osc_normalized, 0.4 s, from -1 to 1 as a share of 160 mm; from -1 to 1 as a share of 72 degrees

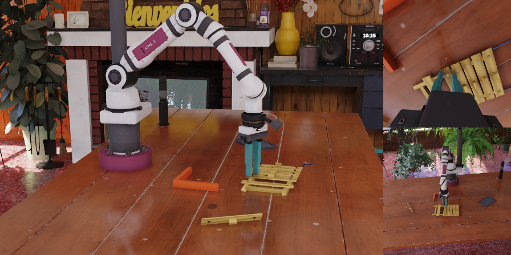R 421 -98 28, 0 0 -100, 62 79 0, 20. Camera 556 -1611 514, -20 95 -23, 98 20 -1

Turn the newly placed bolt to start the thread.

[-0.001, 0.003, 0.000, 0.000, 0.000, 0.000, 0.73]
